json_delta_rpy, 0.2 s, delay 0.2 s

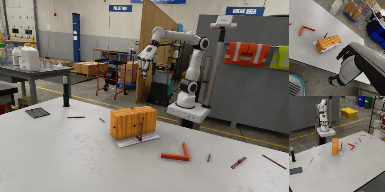R 471 -152 313, -16 -4 -99, 99 4 -16, 57, tips 22 12 177, 22 119 178, 9 62 106, -14 57 94, -31 55 85. Base. Camera 1416 439 503, -80 -52 -30, -56 82 10

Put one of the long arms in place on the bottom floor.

{"arm": {"position": {"x": -3.2, "y": 42.3, "z": -15.8}, "rotation": {"roll": -2.2, "pitch": 2.4, "yaw": 0.0}, "grip": 0.24, "thumb": {"thumb_x": 0.1, "thumb_y": 6.1, "thumb_z": -10.9}, "index": {"index_x": 2.2, "index_y": -8.1, "index_z": -9.7}}}
